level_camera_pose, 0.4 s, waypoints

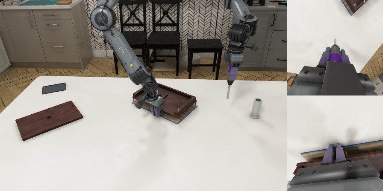R 30 794 1055, 15 97 18, -76 0 65, 13. L 391 580 1047, 0 100 0, 6 0 100, 35. Base. Camera 812, -3 54 84, 100 5 0
R508699514515597518424500565013 L598645512500600500506500600035 B500500500

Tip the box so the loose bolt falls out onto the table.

R507699514515597517424500565013 L598645512500600500506500600025
